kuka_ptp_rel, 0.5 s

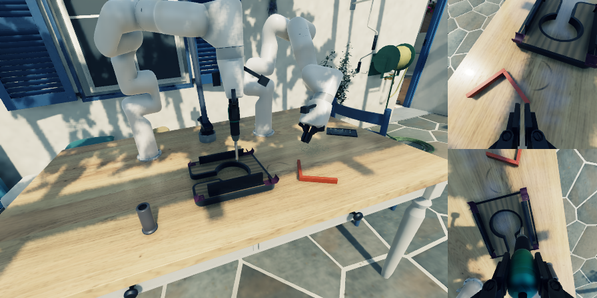R joints 10 16 33 87 -9 79 -30, 495 8 304, 0 1 -100, 96 -27 0, 36. L joints 49 -21 -65 152 27 35 -107, 439 335 127, 23 -53 -82, -93 -36 -3, 6. Camera 1072 -184 487, -86 22 -46, 29 95 -8

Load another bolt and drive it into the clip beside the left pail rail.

R: PTP_REL {A1 -7.48, A2 -3.87, A3 -3.82, A4 9.68, A5 2.44, A6 -6.55, A7 -7.61}
R: GRIP(0.0)
L: PTP_REL {A1 -11.57, A2 5.98, A3 -0.03, A4 -5.04, A5 -14.60, A6 5.39, A7 -0.58}
L: GRIP(8.1)
